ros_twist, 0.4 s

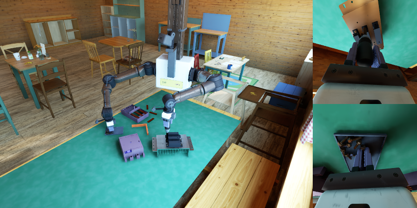R 527 -379 16, -3 4 -100, -77 -64 0, 4. L 575 127 255, -1 -1 -100, -99 13 0, 37. Base. Camera 1535 409 1024, -80 -30 -53, -36 93 0

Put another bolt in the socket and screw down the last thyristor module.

right_twist: {linear: {x: 0.000, y: 0.000, z: 0.060}, angular: {x: 0.00, y: 0.00, z: 0.00}}
right_gripper: {position: 0.000}
left_twist: {linear: {x: 0.000, y: 0.000, z: -0.002}, angular: {x: 0.00, y: 0.00, z: 0.00}}
left_gripper: {position: 0.000}
cmd_vel: {linear: {x: 0.000, y: 0.000}, angular: {z: 0.000}}
